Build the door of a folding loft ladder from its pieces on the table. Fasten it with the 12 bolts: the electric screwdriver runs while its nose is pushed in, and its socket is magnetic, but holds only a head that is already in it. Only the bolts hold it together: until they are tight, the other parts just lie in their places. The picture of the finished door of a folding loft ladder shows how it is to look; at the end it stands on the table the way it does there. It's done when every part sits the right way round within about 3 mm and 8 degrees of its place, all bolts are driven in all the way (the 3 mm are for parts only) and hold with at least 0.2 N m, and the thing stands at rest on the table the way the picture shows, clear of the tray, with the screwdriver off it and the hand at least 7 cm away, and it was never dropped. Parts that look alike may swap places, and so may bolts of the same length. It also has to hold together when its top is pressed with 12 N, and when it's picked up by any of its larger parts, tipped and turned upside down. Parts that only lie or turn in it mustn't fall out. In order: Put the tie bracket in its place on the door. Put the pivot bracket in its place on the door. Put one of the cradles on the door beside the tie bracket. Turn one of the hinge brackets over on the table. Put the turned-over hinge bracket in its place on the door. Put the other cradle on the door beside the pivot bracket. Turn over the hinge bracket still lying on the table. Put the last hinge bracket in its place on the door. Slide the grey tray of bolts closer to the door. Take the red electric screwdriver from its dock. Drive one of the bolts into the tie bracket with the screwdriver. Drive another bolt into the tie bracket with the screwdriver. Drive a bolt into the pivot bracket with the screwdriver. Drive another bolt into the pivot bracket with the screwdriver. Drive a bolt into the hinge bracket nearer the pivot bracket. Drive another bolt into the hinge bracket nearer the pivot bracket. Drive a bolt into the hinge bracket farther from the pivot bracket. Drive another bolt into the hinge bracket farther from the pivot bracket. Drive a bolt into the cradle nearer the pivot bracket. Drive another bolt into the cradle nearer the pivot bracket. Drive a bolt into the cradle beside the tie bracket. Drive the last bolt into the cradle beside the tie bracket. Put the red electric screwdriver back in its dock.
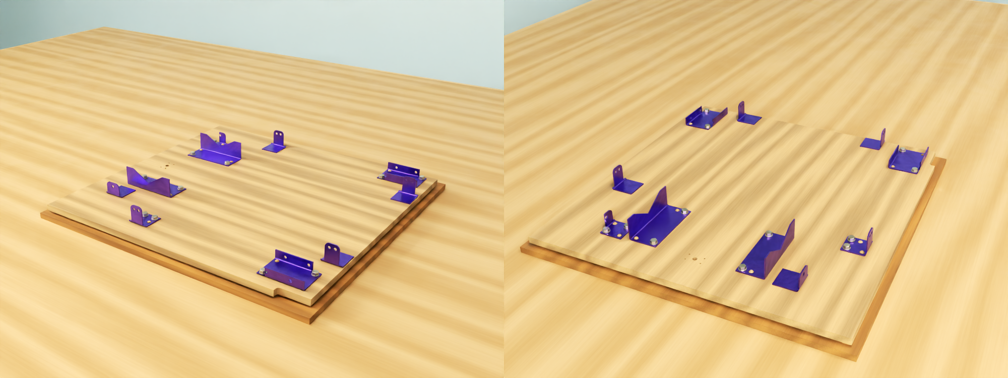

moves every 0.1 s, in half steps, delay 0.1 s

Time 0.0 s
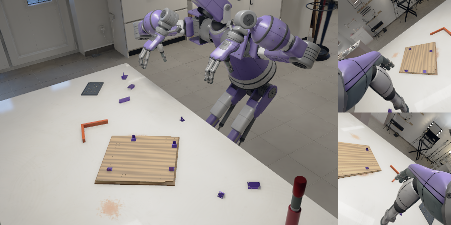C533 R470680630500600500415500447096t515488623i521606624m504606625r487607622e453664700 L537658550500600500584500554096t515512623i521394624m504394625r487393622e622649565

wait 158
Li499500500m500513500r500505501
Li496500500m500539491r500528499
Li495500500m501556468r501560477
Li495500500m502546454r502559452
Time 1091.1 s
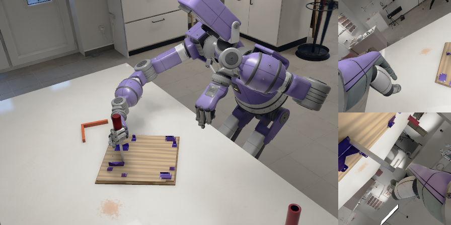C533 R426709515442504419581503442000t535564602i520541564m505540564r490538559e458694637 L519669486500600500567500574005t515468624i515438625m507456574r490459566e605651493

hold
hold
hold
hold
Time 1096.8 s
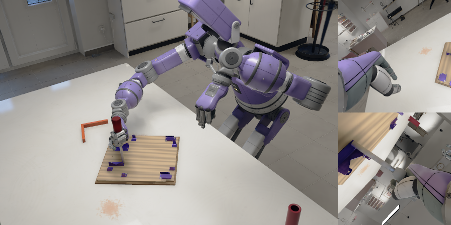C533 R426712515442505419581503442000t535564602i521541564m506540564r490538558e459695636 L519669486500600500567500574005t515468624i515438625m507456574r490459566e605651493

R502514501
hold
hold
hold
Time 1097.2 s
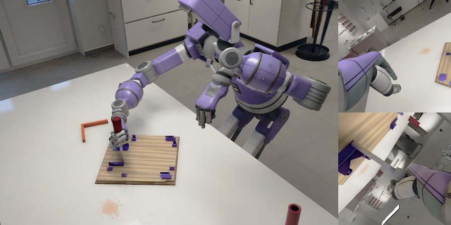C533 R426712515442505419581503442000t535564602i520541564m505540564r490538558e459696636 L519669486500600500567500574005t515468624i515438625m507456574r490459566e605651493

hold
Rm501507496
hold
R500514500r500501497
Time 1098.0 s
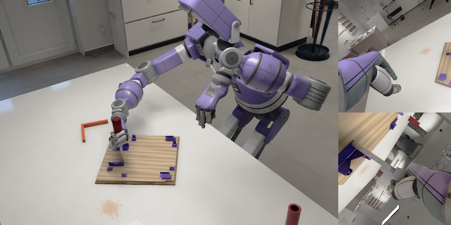C533 R426712515442505419582503442000t535564602i520541564m506540564r490538559e459696636 L519669486500600500567500574005t515468624i515438625m507456574r490459566e605651493

hold
Rr500501497
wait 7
Rm500507495
hold
hold
hold
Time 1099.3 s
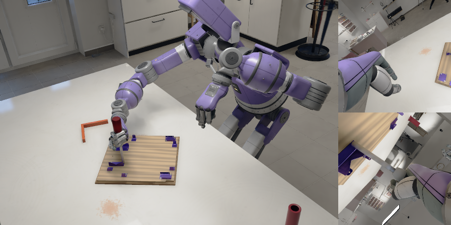C533 R426712515442505419581503442000t535564602i520541564m505540564r490538558e459695636 L519669486500600500567500574005t515468624i515438625m507456574r490459566e605651493

hold
Rr500502498
hold
hold
Rm500507496
hold
Ri502506493
hold
hold
hold
hold
Ri500507494
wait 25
Rm501507496
hold
hold
hold
hold
hold
hold
hold
Ri502507494m500507495
hold
hold
Ri501507494r499502497
hold
hold
hold
Ri500507494
Rm499507496
Rr500502497
R502488501
R502444501
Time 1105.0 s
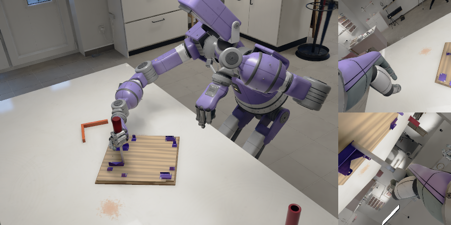C533 R426712515442505419581503442000t535564602i520541564m505540564r490538558e459696636 L519669486500600500567500574005t515468624i515438625m507456574r490459566e605651493

R502428500
R502442500m501507496r500502498
R502474500
R498484500
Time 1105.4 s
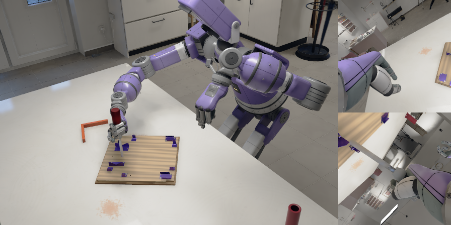C533 R426701515442504419581503442000t535564602i520541564m505540564r490538558e456688638 L519669486500600500567500574005t515468624i515438625m507456574r490459566e605651493

R498488500
hold
hold
hold
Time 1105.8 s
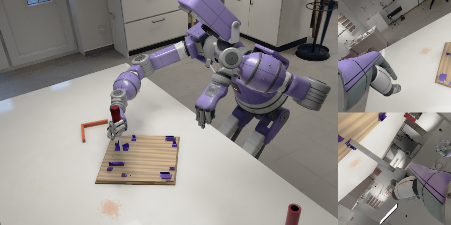C533 R426699515442504419581503442000t535564602i520541564m506540564r490538559e455687638 L519669486500600500567500574005t515468624i515438625m507456574r490459566e605651493

hold
Rm500507495r500502497
R499500502
R496504509500500498500
R488512527499504494500
R477520552496506491500
R467526578493510489500i501506493
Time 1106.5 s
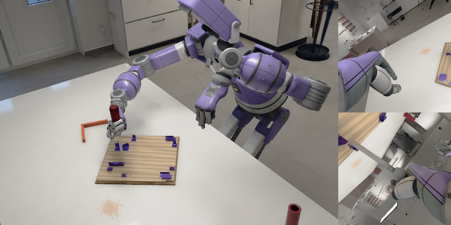C533 R424701519440505420580500440000t535564602i520541564m506540564r490538558e456688640 L519669486500600500567500574005t515468624i515438625m507456574r490459566e605651493

R459530600491512486500
R453530618488514484500
R451526633486516483500m499507496e534540601
R452520640486518483500
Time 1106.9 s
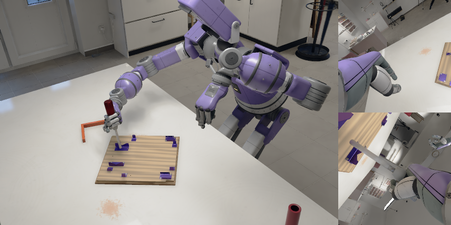C533 R415707541434505425574488434000t535564602i521541564m506540564r490538558e459697657 L519669486500600500567500574005t515468624i515438625m507456574r490459566e605651493

R458512647484520483500r500502498e545522605
R467502639484518485500i501507494
R473494630485516487500
R480486616487514489500
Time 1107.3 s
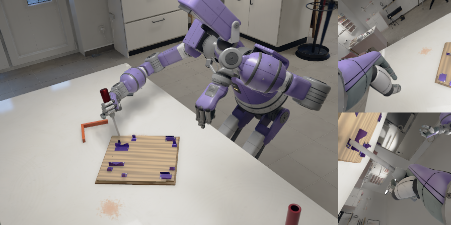C533 R407709571426505433563472427000t535564602i521541564m505540564r490538558e468702678 L519669486500600500567500574005t515468624i515438625m507456574r490459566e605651493

R488480597488512491500
R492480574490508492500m500507495e526486549
R496484552492506494500
R499486533495504495500m501507495
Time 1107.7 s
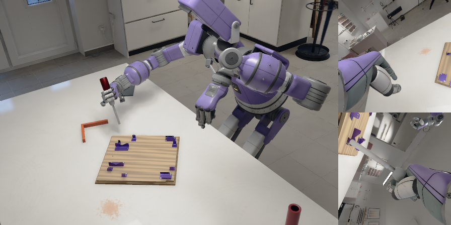C533 R404706590421505439555462426000t535564602i521541564m505540564r490538558e475700692 L519669486500600500567500574005t515468624i515438625m507456574r490459566e605651493

R500492516
hold
Rm500507496
Rr499502498
hold
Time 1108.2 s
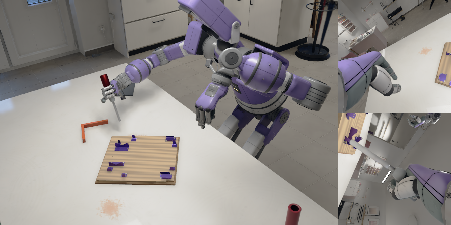C533 R404704593421505439554460426000t535564602i521541564m506540564r490538559e477699695 L519669486500600500567500574005t515468624i515438625m507456574r490459566e605651493

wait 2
R503496503502500500500
R505494511504500501500
R504492518506500501500e509490514
R506490525509500502500i500507494
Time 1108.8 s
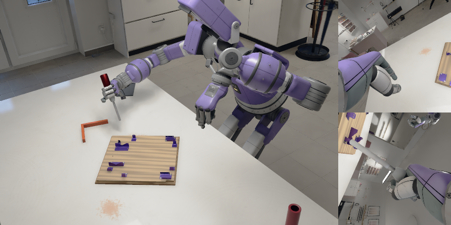C533 R404704594421505440554461425000t535564602i521541564m506540564r490538559e477698696 L519669486500600500567500574005t515468624i515438625m507456574r490459566e605651493

R507488529511500504500r500502497e516488523
R508486535513500505500
R508488541513502503500e521484530
R508486543511502504500
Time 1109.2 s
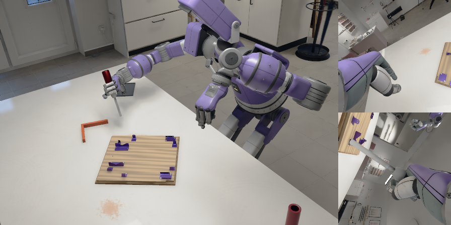C533 R406702600420507440555469423000t535564602i520541564m506540564r490538559e481695701 L519669486500600500567500574005t515468624i515438625m507456574r490459566e605651493

R506490544513502505500e525484529
R506488544513502505500
R506490546513504503500i501506493e527484527
R507490548513504505500
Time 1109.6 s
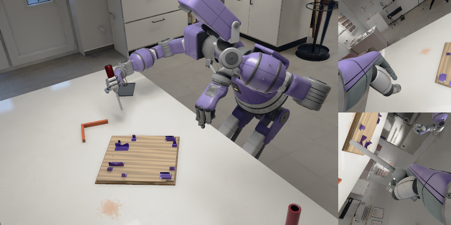C533 R407700609419509442555478420000t535564602i520541564m506540564r490538559e486692707 L519669486500600500567500574005t515468624i515438625m507456574r490459566e605651493

R505492548513504505500m499507495e528488524
R505490550513504505500
R506490554515506503500e534492523
R507488558515508505500
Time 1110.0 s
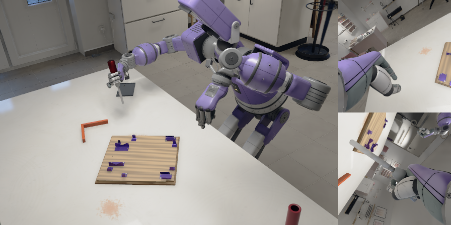C533 R408698620417511445553488416000t535564602i520541564m505540564r490537558e492689712 L519669486500600500567500574005t515468624i515438625m507456574r490459566e605651493

R507488564517510504500
R508486568518510506500e544494523
R509484574520510506500m500507495
R509482582522514505500
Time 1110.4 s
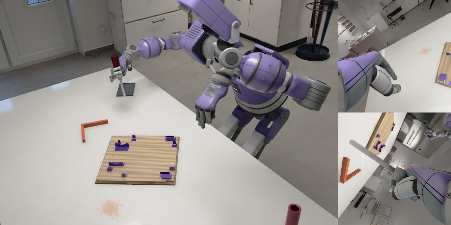C533 R410696633413513452549500413000t535564602i520541564m505540564r490537558e500688717 L519669486500600500567500574005t515468624i515438625m507456574r490459566e605651493

R510478580521516503500m501507496
R510474578521516503500
R509470576519518504500i501507494
R508470568517516502500
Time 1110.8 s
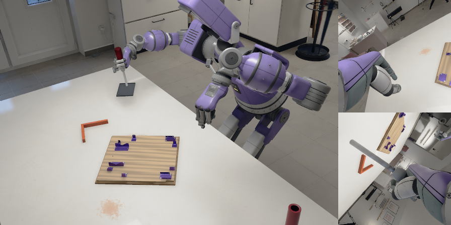C533 R412691651408516463539516409000t535564602i520541564m506540564r490537558e511685721 L519669486500600500567500574005t515468624i515438625m507456574r490459566e605651493

R507470558516516500500
R505468548515514501500
R505472538512512499500e518476508
R503476530508510500500
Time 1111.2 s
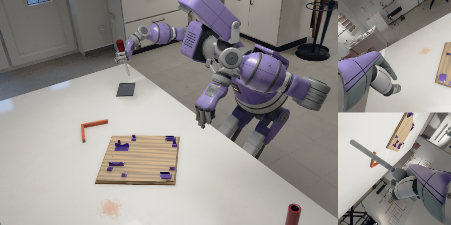C533 R413685664405518476529527408000t535564602i521541564m506540564r490537558e518682724 L519669486500600500567500574005t515468624i515438625m507456574r490459566e605651493

R503482522506508499500e512480506
R503488514504504499500
R502492508i500507494
hold
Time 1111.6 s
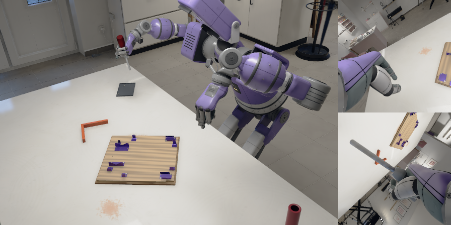C533 R414681669403519482524532408000t535564602i521541564m506540564r490537558e520678725 L519669486500600500567500574005t515468624i515438625m507456574r490459566e605651493

R500498500500502498500r500503498
hold
Rm499507495
hold
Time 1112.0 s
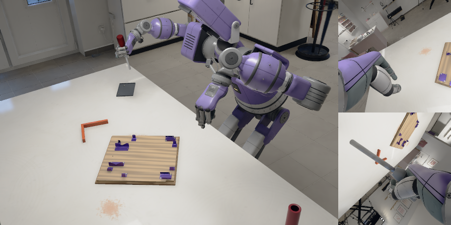C533 R414681669403519483523532408000t535564602i520541565m506540564r490538559e520678725 L519669486500600500567500574005t515468624i515438625m507456574r490459566e605651493

R498504500
R491514498r499502497
R483530496i501506493
R470546495
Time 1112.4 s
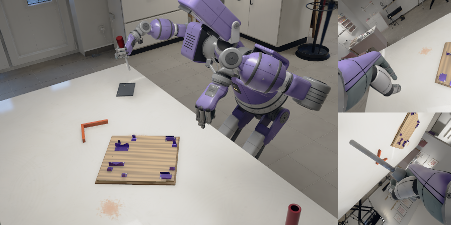C533 R412683669403519483523532408000t535564602i520541565m505540564r490538559e520678725 L519669486500600500567500574005t515468624i515438625m507456574r490459566e605651493

R457564493m501507495
R451578493
R449584491
R453584490r500502497
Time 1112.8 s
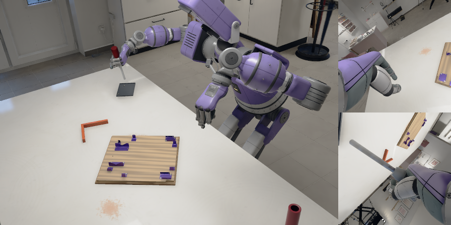C533 R403697667403519482523532408000t535564602i520541564m506540564r490538559e513680723 L519669486500600500567500574005t515468624i515438625m507456574r490459566e605651493

R461574491
R470560495
R481540496
R491522498
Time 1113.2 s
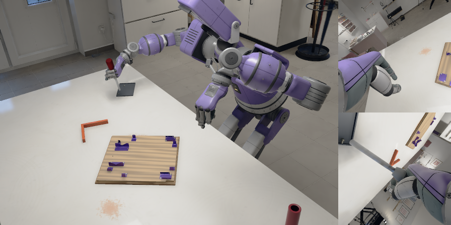C533 R395712666403519483523532408000t535564602i520541564m506540564r490538558e505683720 L519669486500600500567500574005t515468624i515438625m507456574r490459566e605651493

R496508499
R500502498
R500500498
hold
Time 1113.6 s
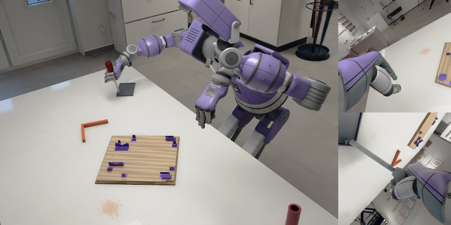C533 R395714665403519483523532408000t535564602i520541564m506540564r490538558e503684719 L519669486500600500567500574005t515468624i515438625m507456574r490459566e605651493

hold
hold
Rm499507496
hold
hold
Rr500502498
Ri501507494
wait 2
Rm501507496
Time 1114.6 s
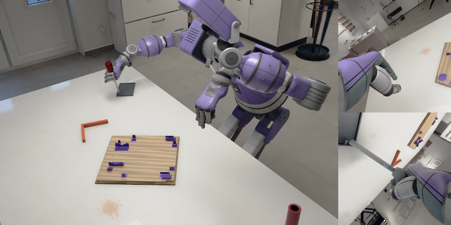C533 R395714665403519483523532408000t535564602i521541564m505540564r490538559e503684719 L519669486500600500567500574005t515468624i515438625m507456574r490459566e605651493

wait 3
Rm500507495
R503498505496498501500
R505496511491498504500r500502497
R508496519487500507500
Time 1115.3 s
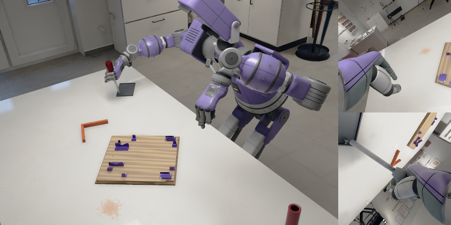C533 R395714666403518482523530408000t535564602i521541564m506540564r490538559e504685719 L519669486500600500567500574005t515468624i515438625m507456574r490459566e605651493

R509494522481500508500
R512494524480498511500
R512492524480498511500
R514492524480500511500
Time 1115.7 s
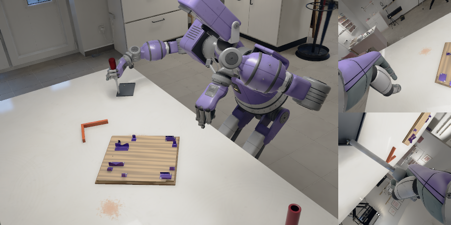C533 R397712671402508479522520404000t535564602i521541564m506540564r490538558e509695717 L519669486500600500567500574005t515468624i515438625m507456574r490459566e605651493

R513492522480500511500
R511494522482500510500
R509496522484500510500m499507495
R506500515487500507500i501506493
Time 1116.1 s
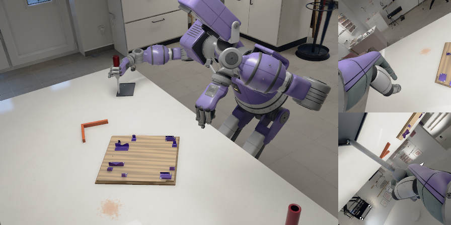C533 R399711675402497479521508403000t535564602i521541564m506540564r490538558e514705713 L519669486500600500567500574005t515468624i515438625m507456574r490459566e605651493

R504504507r499502497
R500506502
R500506500
R502504501500502498500
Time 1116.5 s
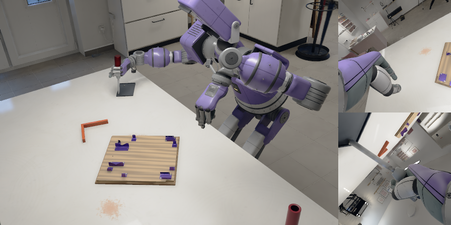C533 R400712677402494479521505402000t535564602i521541564m505540564r490537558e515709711 L519669486500600500567500574005t515468624i515438625m507456574r490459566e605651493

R506502507500508498500
R505502519500520500500
R501502533500534500500i500507494m501507496
R501502541500542500500r500503498
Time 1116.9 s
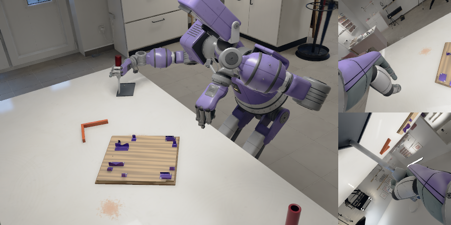C533 R401712680401494489511504401000t535564602i521541564m505540564r490537558e517710711 L519669486500600500567500574005t515468624i515438625m507456574r490459566e605651493

R502500545500544500500
R504500542502546500500
R501502541502546500500
R503502538500544500500
